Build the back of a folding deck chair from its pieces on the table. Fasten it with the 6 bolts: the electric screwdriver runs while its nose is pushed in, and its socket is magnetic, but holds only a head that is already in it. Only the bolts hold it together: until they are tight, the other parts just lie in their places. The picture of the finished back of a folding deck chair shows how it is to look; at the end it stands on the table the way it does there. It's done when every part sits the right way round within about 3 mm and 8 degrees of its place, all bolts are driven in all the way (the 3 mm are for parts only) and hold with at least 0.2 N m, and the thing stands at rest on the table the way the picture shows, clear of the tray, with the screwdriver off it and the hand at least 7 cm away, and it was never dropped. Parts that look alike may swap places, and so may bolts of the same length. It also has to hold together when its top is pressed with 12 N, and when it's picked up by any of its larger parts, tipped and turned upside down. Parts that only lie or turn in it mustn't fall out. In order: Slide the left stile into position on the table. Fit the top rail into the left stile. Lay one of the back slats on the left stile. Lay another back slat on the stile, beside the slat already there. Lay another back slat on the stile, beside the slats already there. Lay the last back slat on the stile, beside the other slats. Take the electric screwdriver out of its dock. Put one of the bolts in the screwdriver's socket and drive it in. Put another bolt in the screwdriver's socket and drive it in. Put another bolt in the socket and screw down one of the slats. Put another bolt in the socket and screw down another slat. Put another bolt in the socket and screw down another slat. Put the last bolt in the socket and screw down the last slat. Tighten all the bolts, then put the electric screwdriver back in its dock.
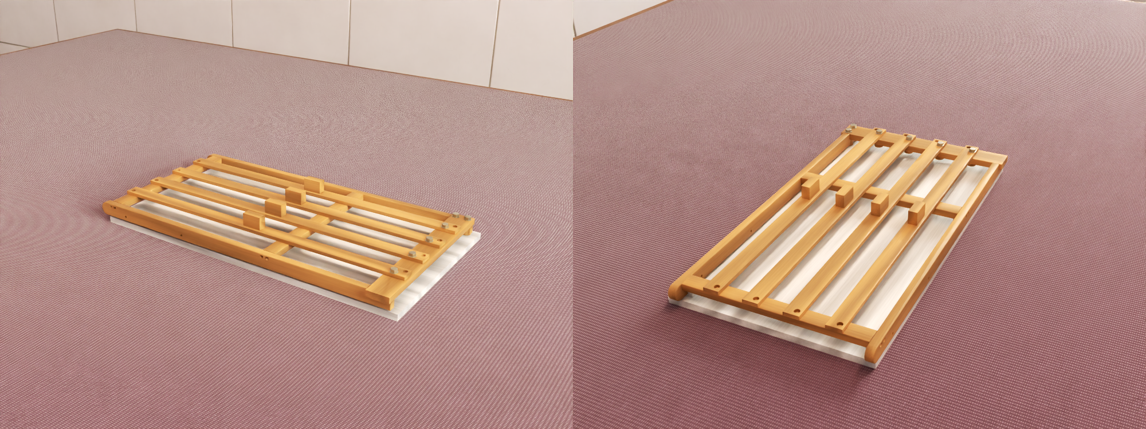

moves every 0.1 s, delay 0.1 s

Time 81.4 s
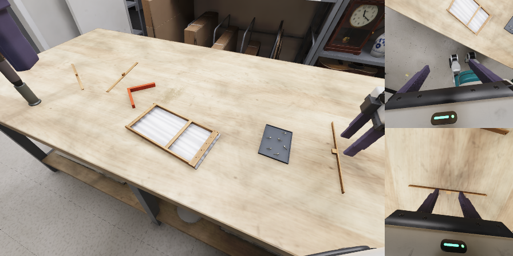C548 R623610334501600500458500409064e636536260 L445520289500600500599500517128e391487251

hold
hold
hold
hold
hold
hold
hold
R500501500
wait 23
R500500500500500500492
R498502501
R494506502500500500471
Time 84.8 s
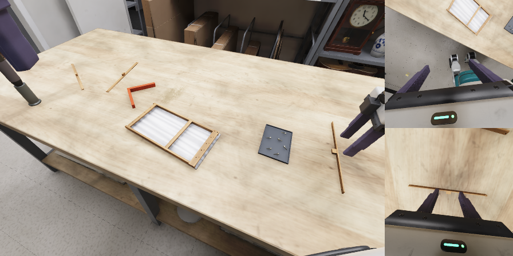C548 R623610334501600500458500409064e636536261 L445520289500600500599500517128e391487251

R490513504
R486518506500499500491
R489518505
R495516502
R501510499
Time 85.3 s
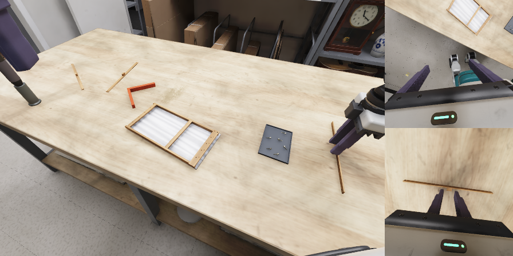C548 R618617336501600500459500409034e635536264 L445520289500600500599500517128e391487251

R504504498
R505501498
R505500498
R505498498
R505496498
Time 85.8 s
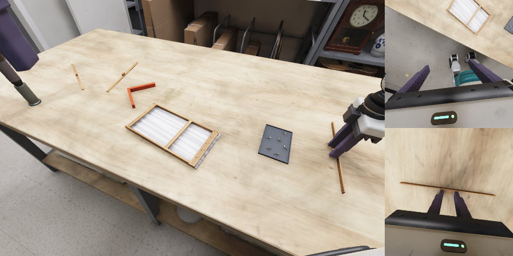C548 R620619335501600500459500409034e635537263 L445520289500600500599500517128e391487251

R505494498
R505493498
R506495498
R508498497
hold
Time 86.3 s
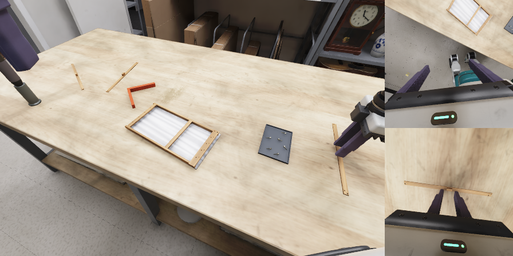C548 R623617334501600500459500409034e636537261 L445520289500600500599500517128e391487251

R502500499
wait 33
R500500500500500500503
R501502500
R501504500500499500496
R501506499
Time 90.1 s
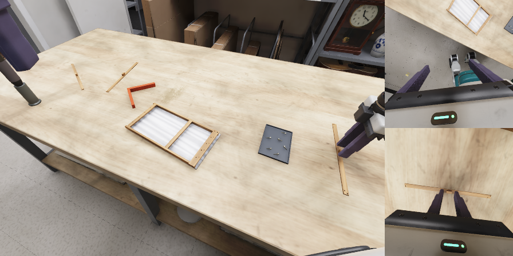C548 R624617334501600500459500409037e636537261 L445520289500600500599500517128e391487251

R501507500
R501506500
R500504500
hold
R499501500
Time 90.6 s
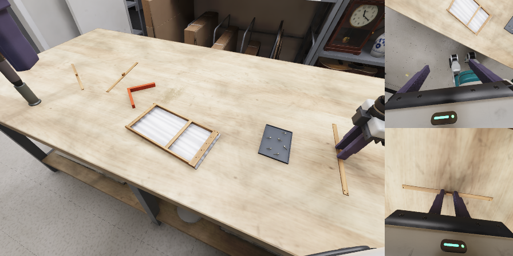C548 R625620333501600500460500408030e636537261 L445520289500600500599500517128e391487251

R499500500500500500470
R500500500
hold
hold
R500499500
R500495500
